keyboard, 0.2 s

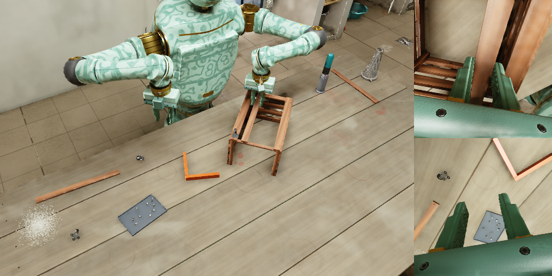R -143 787 856, 0 100 0, 97 0 -23, 40. L 212 877 1053, 1 100 -1, -95 1 31, 23. Base. Camera 1038, 0 72 70, 100 -1 0

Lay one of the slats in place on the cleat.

L> d1 f2 w1 x23
